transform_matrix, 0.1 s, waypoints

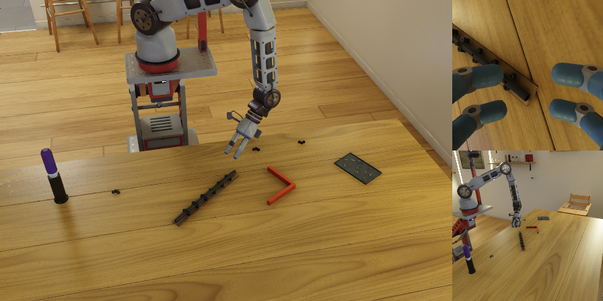R 607 206 64, 29 -57 -76, -81 28 -52, 39, tips 18 -27 131, 18 28 131, -18 28 131, -18 -28 130. Base. Camera 1806 -79 1125, -75 17 -64, 21 98 1
matrix: -0.511 -0.809 0.291 0.607 -0.769 0.280 -0.575 0.206 0.383 -0.518 -0.765 0.064; gripper: 0.039; thumb: 0.018 -0.027 0.131; index: 0.018 0.028 0.131; middle: -0.018 0.028 0.131; ring: -0.018 -0.028 0.130
base: 0.000 0.000 0.000

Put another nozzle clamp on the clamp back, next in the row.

matrix: -0.071 -0.854 0.515 0.583 -0.779 -0.275 -0.564 0.240 0.623 -0.441 -0.646 0.067; gripper: 0.038
